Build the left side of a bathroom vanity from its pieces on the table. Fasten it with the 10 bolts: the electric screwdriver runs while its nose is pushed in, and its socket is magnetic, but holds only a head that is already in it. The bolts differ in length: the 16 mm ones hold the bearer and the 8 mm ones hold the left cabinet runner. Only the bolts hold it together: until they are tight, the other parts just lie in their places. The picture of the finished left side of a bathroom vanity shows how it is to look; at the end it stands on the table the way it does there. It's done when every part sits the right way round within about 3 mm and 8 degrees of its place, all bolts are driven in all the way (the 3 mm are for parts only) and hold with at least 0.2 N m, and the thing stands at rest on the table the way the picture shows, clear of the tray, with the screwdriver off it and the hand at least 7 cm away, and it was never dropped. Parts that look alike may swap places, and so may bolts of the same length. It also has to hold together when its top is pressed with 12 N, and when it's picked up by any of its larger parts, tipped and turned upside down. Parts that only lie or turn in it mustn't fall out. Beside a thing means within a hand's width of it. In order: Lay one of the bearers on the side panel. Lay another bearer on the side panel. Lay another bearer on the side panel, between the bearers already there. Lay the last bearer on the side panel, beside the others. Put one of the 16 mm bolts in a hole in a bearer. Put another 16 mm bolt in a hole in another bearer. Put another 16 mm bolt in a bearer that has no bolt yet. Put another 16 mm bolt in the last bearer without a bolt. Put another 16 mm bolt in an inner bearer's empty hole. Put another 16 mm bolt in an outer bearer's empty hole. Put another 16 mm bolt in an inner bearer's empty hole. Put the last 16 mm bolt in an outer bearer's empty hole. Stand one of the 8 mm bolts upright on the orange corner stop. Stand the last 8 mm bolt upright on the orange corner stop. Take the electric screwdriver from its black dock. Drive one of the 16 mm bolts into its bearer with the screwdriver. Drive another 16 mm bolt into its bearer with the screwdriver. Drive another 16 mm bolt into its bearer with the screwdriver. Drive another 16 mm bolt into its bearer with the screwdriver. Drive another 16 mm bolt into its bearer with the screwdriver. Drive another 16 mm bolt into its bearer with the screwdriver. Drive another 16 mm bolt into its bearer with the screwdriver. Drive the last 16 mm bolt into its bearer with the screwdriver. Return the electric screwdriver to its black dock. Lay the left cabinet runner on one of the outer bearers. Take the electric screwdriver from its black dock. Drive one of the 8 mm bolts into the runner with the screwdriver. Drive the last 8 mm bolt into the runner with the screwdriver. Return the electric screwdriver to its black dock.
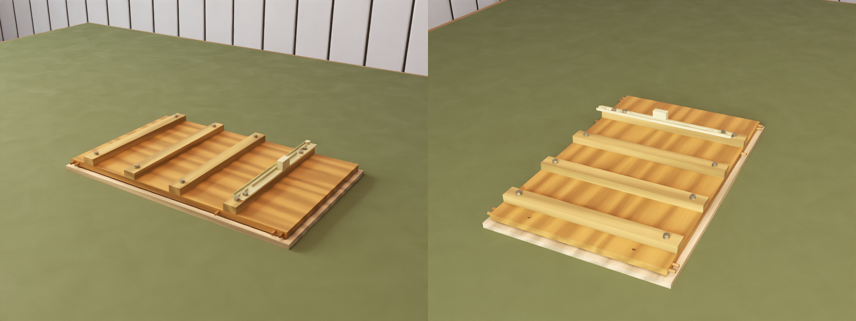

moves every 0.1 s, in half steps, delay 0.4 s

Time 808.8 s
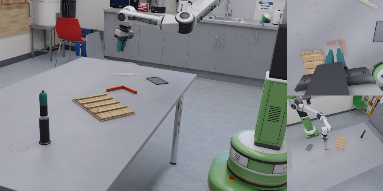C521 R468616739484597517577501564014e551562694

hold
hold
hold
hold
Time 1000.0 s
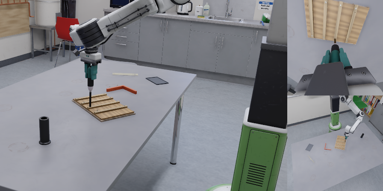C521 R437637649500600501583500444030e448566568

R500496500
hold
R499500498
hold
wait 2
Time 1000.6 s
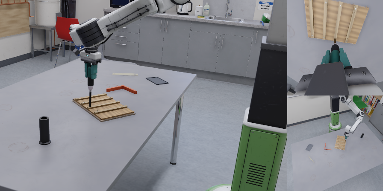C521 R437636649500600501583500444030e448565568

hold
hold
hold
hold
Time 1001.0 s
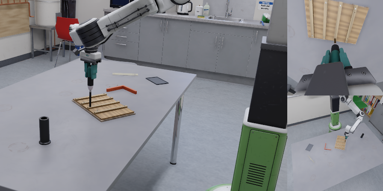C521 R437636649500600501583500444030e448565568

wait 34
R503500497501500502500
R509500489507500505500
R514500483512500511500
R516500478515500511500
R514500480514502509500
R514500480512500511500
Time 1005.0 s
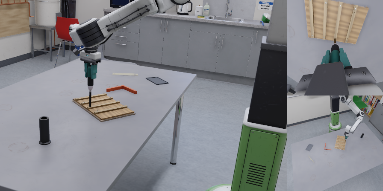C521 R437636649499600502583502444030e449566565

R517500480513500512500
R516502478515500511500
R516502478514500509500
R517502480514500509500
